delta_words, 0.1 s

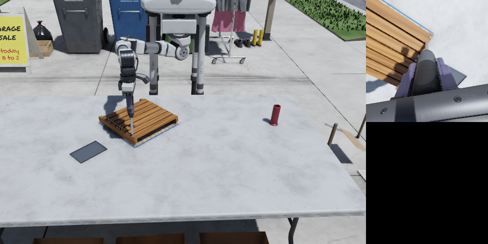R -225 734 1274, 0 100 1, 2 1 -100, 34. Base. Camera 1727, 1 54 84, 100 -2 0

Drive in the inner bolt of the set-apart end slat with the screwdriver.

R right 1 up 11 tipaway 0 close 13 B500500500
